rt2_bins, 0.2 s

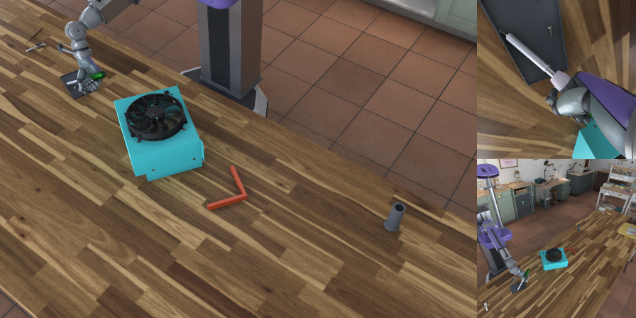R 711 -8 45, 79 38 -48, -59 22 -78, 0, tips 35 64 102, 19 32 75, 6 29 74, -8 27 69, -19 29 64. Base. Camera 1492 1259 1344, -51 -37 -77, -59 81 0

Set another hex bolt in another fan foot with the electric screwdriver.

0 126 122 128 128 128 128 255 128 128 128 128 128 128 128 128 128 128 128 128 128 128 128 128 128 128
